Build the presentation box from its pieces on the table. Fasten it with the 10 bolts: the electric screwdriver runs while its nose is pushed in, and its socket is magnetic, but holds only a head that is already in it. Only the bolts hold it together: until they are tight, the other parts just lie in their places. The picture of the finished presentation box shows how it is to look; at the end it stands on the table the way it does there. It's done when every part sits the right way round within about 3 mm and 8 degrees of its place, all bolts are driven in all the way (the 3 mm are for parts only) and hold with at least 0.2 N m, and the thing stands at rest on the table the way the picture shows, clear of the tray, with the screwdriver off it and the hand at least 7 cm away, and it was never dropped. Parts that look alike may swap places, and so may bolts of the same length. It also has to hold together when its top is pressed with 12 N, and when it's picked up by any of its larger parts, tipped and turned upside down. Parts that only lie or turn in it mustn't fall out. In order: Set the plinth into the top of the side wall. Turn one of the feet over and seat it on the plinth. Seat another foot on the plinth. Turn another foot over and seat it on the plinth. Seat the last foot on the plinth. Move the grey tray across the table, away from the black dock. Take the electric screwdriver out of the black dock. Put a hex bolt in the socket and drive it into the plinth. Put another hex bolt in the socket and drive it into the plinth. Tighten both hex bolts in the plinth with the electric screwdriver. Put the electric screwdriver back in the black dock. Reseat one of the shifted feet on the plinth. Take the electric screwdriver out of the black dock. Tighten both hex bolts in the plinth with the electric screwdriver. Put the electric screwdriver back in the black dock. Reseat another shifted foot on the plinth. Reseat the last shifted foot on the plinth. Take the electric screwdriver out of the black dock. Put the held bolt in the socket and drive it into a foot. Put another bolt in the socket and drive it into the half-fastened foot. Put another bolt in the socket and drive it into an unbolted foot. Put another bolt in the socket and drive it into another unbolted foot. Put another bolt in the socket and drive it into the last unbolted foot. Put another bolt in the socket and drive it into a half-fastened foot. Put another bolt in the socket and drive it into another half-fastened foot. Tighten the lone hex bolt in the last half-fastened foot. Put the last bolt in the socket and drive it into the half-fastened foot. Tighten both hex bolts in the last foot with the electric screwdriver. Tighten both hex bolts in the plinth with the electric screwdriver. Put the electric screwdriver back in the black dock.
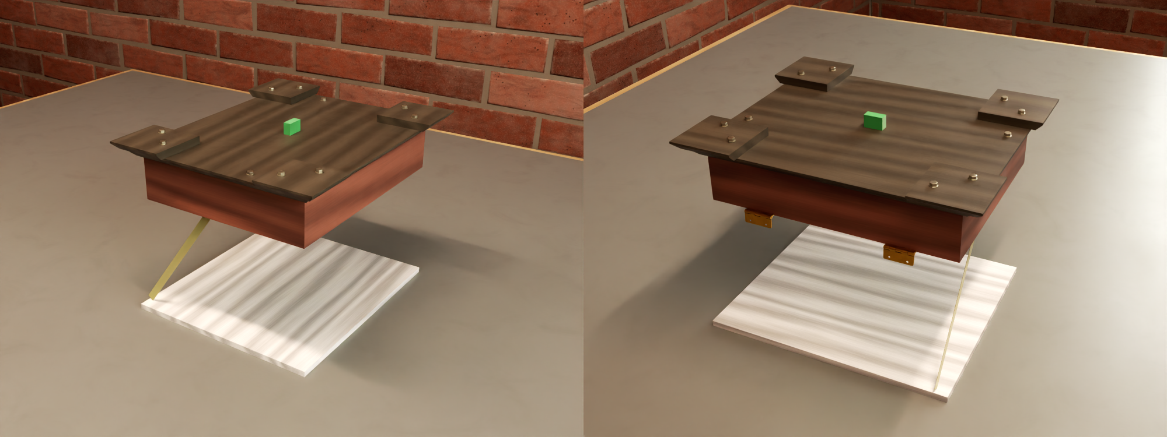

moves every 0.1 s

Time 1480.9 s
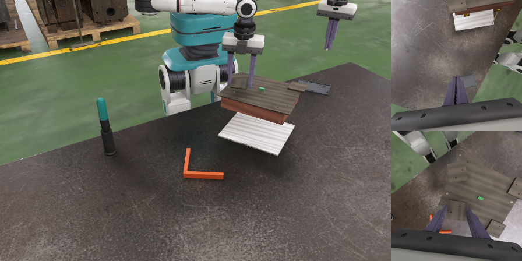C537 R538648511500600500596500471058e464578522 L631640572501600501413500549002e643593642

R494501501500527500500
R494501501500526500500
R493501501500526500500
R492501501500526500500
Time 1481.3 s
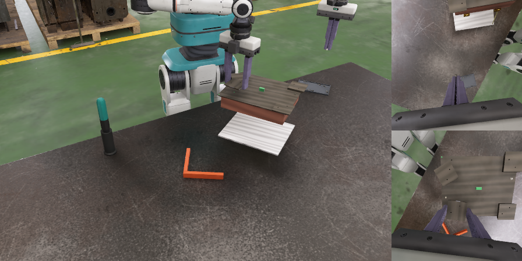C537 R535648512500600500576500435058e461577522 L631640572501600501413500549002e643592642

R493500501500526500500
R493499501500526500500
R493500501500527500500
R493500501500527500500
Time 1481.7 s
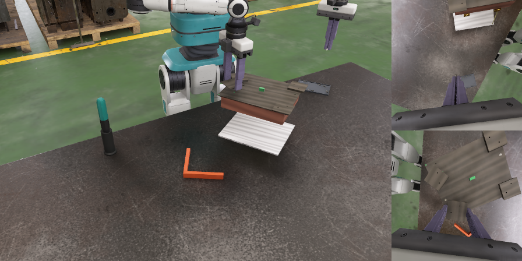C537 R532648512500600500544500410058e457577521 L631640572501600501413500549002e643592642

R493500501500526500500
R492499500500526500500
R492499501500526500500
R492500501500526500500
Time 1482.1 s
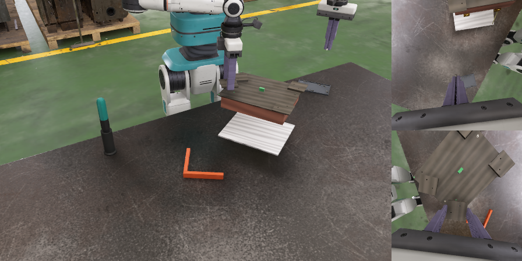C537 R528648512500600500505500400058e454576521 L631640572501600501413500549002e643592642

R493500501500526500500
R494500501500527500500
R494502500501526500500
R494504500501523500500e494497500
